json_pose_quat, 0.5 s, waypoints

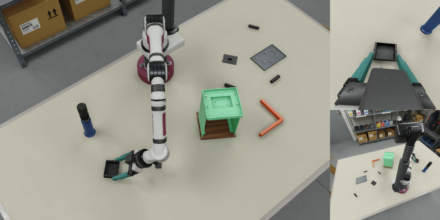R 311 -422 776, -47 -52 -71, -74 67 0, 67. Camera 899 -643 2135, -43 33 -84, 61 79 0
{"arm": {"position": [0.311, -0.422, 0.776], "rotation": [0.350, 0.376, -0.844, 0.154], "gripper": 0.067}}

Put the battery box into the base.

{"arm": {"position": [0.313, -0.419, 0.781], "gripper": 0.080}}
